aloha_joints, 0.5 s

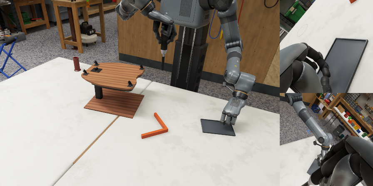R joints 69 11 -38 81 96 -92 -52, 483 161 1142, -5 11 -99, -60 79 12, 20, tips 11 28 123, 25 65 124, 6 64 124, -14 43 56. L joints -25 17 17 106 32 -50 -21, 376 487 783, 2 8 -100, -100 -2 -3, 0, tips 17 -40 107, 24 -51 109, 6 -44 67, -13 -42 59. Torso joints 741. Base. Camera 1197 638 1406, -64 -55 -54, -66 75 2
[-0.435, 0.303, 0.296, 1.854, 0.565, -0.866, -0.375, 0.00, 0.017, -0.040, 0.107, 0.024, -0.051, 0.109, 0.006, -0.044, 0.067, -0.013, -0.042, 0.059, 1.206, 0.200, -0.664, 1.411, 1.680, -1.607, -0.909, 0.20, 0.011, 0.028, 0.123, 0.025, 0.065, 0.124, 0.006, 0.064, 0.124, -0.014, 0.043, 0.056, 0.741, 0.000, 0.000, 0.000]

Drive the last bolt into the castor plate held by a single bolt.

[-0.469, 0.320, 0.294, 1.882, 0.651, -0.819, -0.443, 0.00, 0.019, -0.043, 0.106, 0.024, -0.048, 0.107, 0.006, -0.044, 0.066, -0.013, -0.042, 0.059, 1.206, 0.202, -0.663, 1.416, 1.681, -1.607, -0.907, 0.05, 0.018, 0.064, 0.108, 0.024, 0.052, 0.120, 0.006, 0.046, 0.116, -0.013, 0.043, 0.056, 0.741, 0.000, 0.000, 0.000]
